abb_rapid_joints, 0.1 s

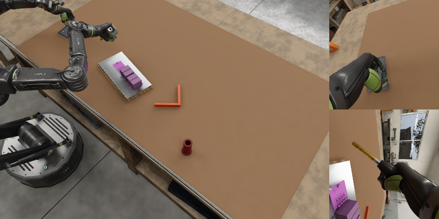R joints 86 52 -87 106 25 -80 29, 599 -326 937, 31 -68 -67, 95 29 15, 0, tips 36 65 102, 20 36 70, 6 35 69, -9 31 65, -22 30 62. L joints 75 29 -75 88 53 -78 85, 589 82 831, -6 -32 -95, -92 -35 18, 0, tips 18 -40 106, 19 -53 107, 7 -45 63, -10 -43 56, -22 -42 51. Torso joints 312. Base. Camera -36 -1171 1863, 42 35 -84, 64 -77 0
T_ROB_R: MoveAbsJ [86.5,52.3,-86.6,106.3,24.8,-79.9,29.2], vmax, fine, tool0;
T_ROB_R: g_MoveTo 0.0;
T_ROB_R: Set_thumb [36.2,65.2,102.0];
T_ROB_R: Set_index [19.7,36.1,70.0];
T_ROB_R: Set_middle [5.6,34.8,69.5];
T_ROB_R: Set_ring [-8.9,30.8,65.4];
T_ROB_R: Set_little [-21.9,29.8,61.8];
T_ROB_L: MoveAbsJ [74.9,28.6,-74.6,87.5,52.5,-78.0,84.7], vmax, fine, tool0;
T_ROB_L: g_MoveTo 0.0;
T_ROB_L: Set_thumb [17.8,-39.8,105.6];
T_ROB_L: Set_index [19.4,-52.5,107.5];
T_ROB_L: Set_middle [6.8,-44.8,62.8];
T_ROB_L: Set_ring [-10.2,-43.1,56.0];
T_ROB_L: Set_little [-21.8,-41.6,51.1];
Set_torso [311.9];
Set_base [0.0,0.0,0.0];

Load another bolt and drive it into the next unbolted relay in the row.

T_ROB_R: MoveAbsJ [83.5,48.9,-83.1,106.7,26.1,-78.1,36.1], vmax, fine, tool0;
T_ROB_R: Set_thumb [34.1,70.4,98.4];
T_ROB_R: Set_index [21.0,43.1,56.0];
T_ROB_R: Set_middle [5.5,42.9,58.6];
T_ROB_R: Set_ring [-10.4,40.8,52.4];
T_ROB_R: Set_little [-21.6,40.0,50.2];
T_ROB_L: MoveAbsJ [75.4,28.0,-71.6,84.5,59.7,-74.2,74.9], vmax, fine, tool0;
T_ROB_L: Set_thumb [18.0,-43.4,104.0];
T_ROB_L: Set_index [20.1,-48.5,105.1];
T_ROB_L: Set_middle [6.8,-44.0,63.3];
T_ROB_L: Set_ring [-10.7,-42.8,55.3];
T_ROB_L: Set_little [-21.4,-41.5,51.1];
